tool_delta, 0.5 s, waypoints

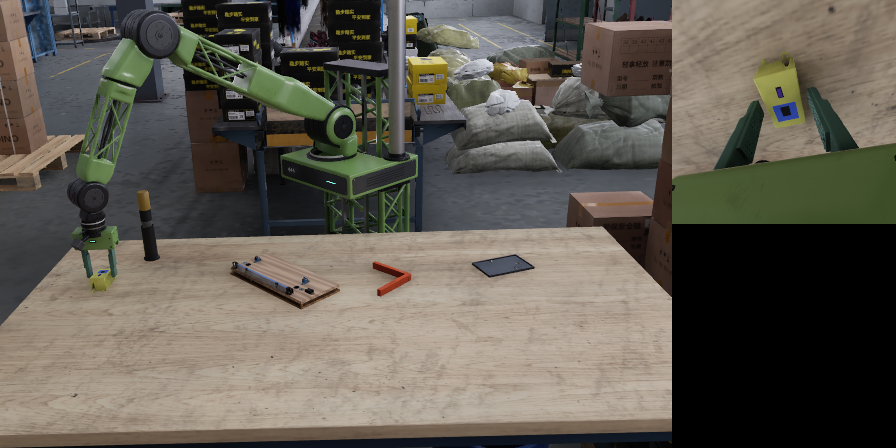R -688 816 1740, 0 100 0, -100 0 0, 58. Base. Camera 845, -1 37 93, 100 3 0

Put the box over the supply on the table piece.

R499501518500500500501 B500500500
